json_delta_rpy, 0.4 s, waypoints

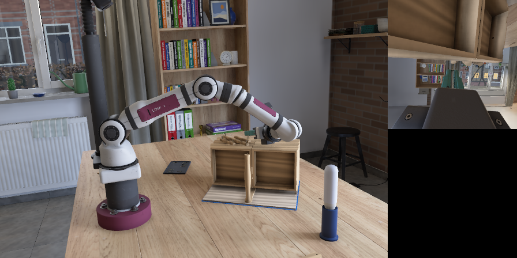R 474 84 204, -11 96 -24, -99 -10 2, 6. Camera -18 -1036 523, 24 94 -23, 96 -26 -6

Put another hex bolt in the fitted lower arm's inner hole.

{"arm": {"position": {"x": 1.7, "y": 0.4, "z": -1.5}, "grip": 0.00}}
